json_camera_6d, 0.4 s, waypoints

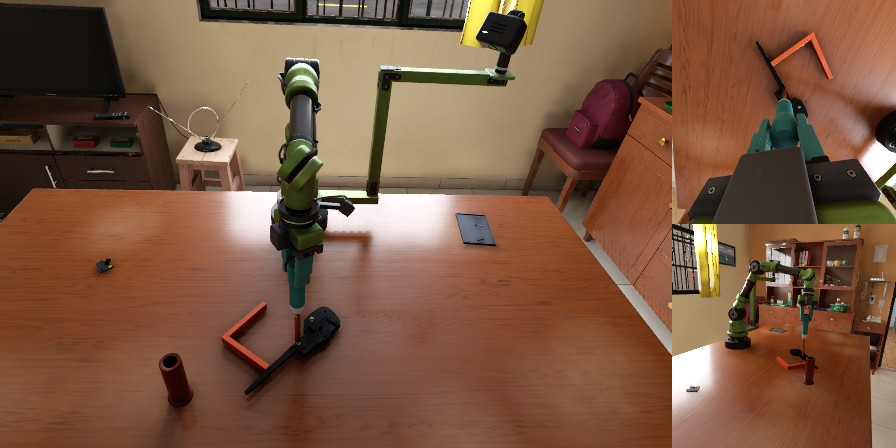R -74 89 799, -8 80 59, -54 -54 65, 37. Camera 797, 5 -79 -61
{"arm": {"position": [-0.074, 0.089, 0.799], "rotation": [-0.839, 0.263, -0.476, -0.537, -0.535, 0.652], "gripper": 0.037}}

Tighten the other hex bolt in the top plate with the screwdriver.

{"arm": {"position": [-0.063, 0.055, 0.811], "rotation": [-0.839, 0.263, -0.476, -0.537, -0.535, 0.652], "gripper": 0.027}}
